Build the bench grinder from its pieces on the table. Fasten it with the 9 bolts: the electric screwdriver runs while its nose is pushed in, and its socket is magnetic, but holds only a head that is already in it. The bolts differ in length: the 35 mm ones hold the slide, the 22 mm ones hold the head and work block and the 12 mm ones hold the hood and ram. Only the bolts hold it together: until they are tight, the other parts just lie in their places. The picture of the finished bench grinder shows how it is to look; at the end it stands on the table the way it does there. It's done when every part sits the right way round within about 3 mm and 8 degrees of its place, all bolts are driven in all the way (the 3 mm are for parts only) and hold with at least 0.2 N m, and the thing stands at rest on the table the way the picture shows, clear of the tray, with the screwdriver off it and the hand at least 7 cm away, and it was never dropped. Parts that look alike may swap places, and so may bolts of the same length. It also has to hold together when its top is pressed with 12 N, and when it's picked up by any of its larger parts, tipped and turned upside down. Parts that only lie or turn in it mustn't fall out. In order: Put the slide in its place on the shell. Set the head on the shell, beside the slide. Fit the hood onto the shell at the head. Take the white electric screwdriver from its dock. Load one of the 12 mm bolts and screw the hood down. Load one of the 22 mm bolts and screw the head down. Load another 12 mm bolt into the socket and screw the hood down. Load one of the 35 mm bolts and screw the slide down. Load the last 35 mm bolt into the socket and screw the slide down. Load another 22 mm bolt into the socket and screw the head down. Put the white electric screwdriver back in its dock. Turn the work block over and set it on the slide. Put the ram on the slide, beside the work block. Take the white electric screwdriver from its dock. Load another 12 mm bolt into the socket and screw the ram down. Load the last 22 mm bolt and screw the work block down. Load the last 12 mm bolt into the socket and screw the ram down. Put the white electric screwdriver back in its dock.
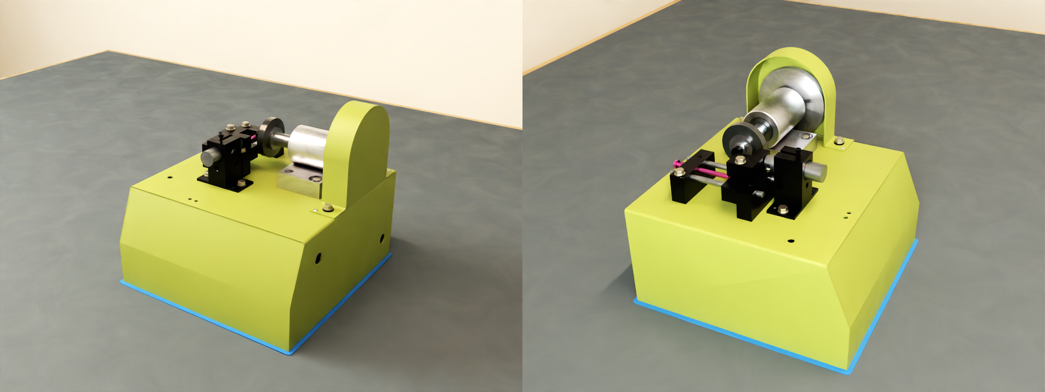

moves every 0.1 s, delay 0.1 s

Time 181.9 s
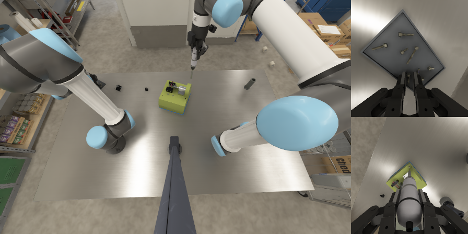C567 R526614393500600500553500415034 L334703412493598520470479593013

L500503500
L500504500
L500503500
L500500500
hold
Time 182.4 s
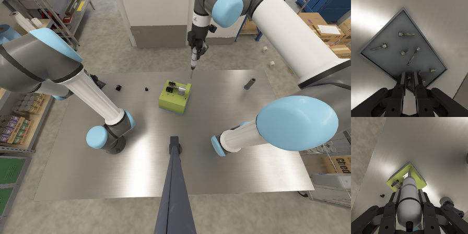C567 R526614393500600500553500415034 L334705412493598520470479593013

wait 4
L500500500500500500495
hold
hold
L500500500500500500497
hold
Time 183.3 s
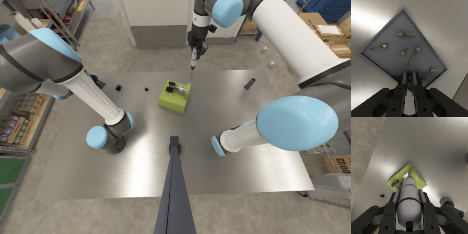C567 R526614393500600500553500415034 L334705412493598520470479593008

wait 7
L500497500500499500500
L499492499500497500500
L498491498500492500500
L497495497500488500500
L497500496500485500500
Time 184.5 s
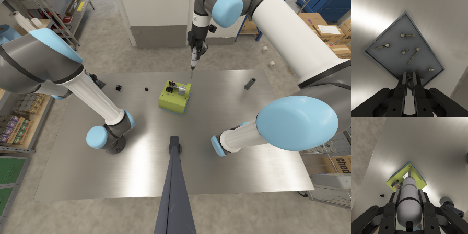C567 R526614393500600500553500415034 L334702411492598519462479590008

L496500495500484500500
L496500495500484500500
L496500496500484500500
L497501496500485500500
L497501496500486500500
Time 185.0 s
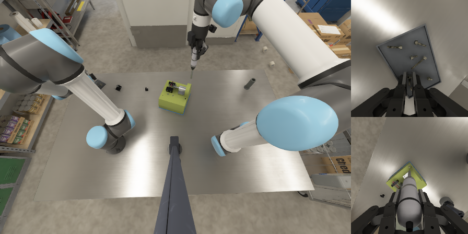C567 R526614393500600500553500415034 L332702409487598517439479577008

L498504496499489500500
L499508498499494500500
L500508500500498500500
hold
L500500500
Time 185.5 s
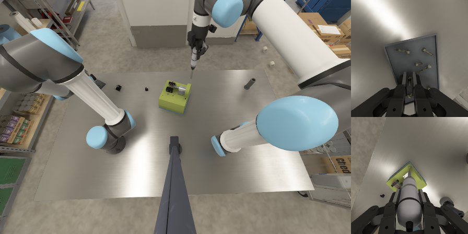C567 R526614393500600500553500415034 L331705408485598514427479566008

hold
hold
L500500500500500500507
hold
hold
L500500500
